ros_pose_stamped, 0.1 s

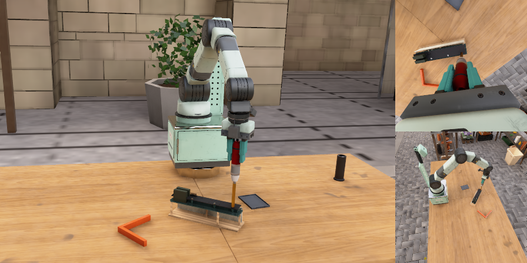R 550 4 252, -4 2 -100, 59 81 -1, 30. Camera 1820 -398 693, -94 20 -26, 20 98 3
pose: {position: {x: 0.5498, y: 0.0040, z: 0.2518}, orientation: {x: -0.311, y: -0.950, z: -0.004, w: 0.025}}
gripper: {position: 0.0296}

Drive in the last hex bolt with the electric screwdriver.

pose: {position: {x: 0.5487, y: 0.0039, z: 0.2419}, orientation: {x: -0.311, y: -0.950, z: -0.006, w: 0.024}}
gripper: {position: 0.0000}
